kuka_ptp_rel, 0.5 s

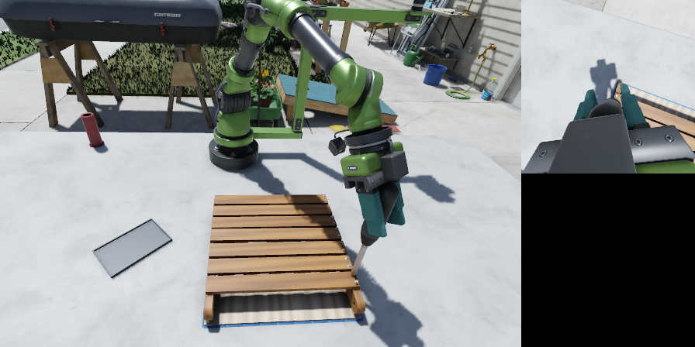R joints -26 28 -2 81 -5 45 -22, 531 252 221, 47 27 -84, 50 -86 0, 38. Camera 838 10 551, -80 8 -60, 7 100 5

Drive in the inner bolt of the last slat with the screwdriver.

PTP_REL {A1 -0.05, A2 0.16, A3 0.00, A4 -0.04, A5 0.01, A6 -0.14, A7 0.10}
GRIP(0.1)
